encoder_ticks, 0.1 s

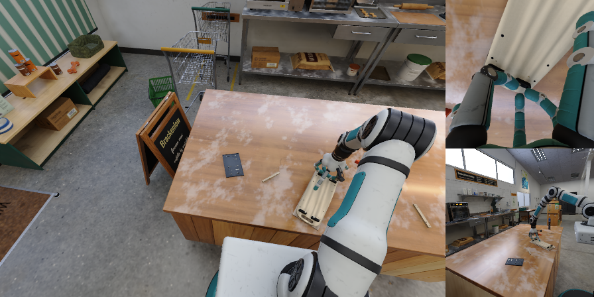R joints 24 56 86 0 38 -63, 605 -240 42, 0 0 -100, 77 64 0, 16, tips 0 -16 133, 112 -37 129, 10 13 133, -9 13 132, -113 -37 129. Torso joints 720. Base. Camera 18 196 900, 61 9 -78, 15 -99 0
2319,2689,3026,2049,2476,1327,16,0,-16,133,112,-37,129,10,13,133,-9,13,132,-113,-37,129,720,0,0,2048

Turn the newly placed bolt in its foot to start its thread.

2319,2695,3025,2048,2472,1352,17,0,-17,133,112,-37,130,9,13,133,-9,13,132,-114,-37,129,720,0,0,2048
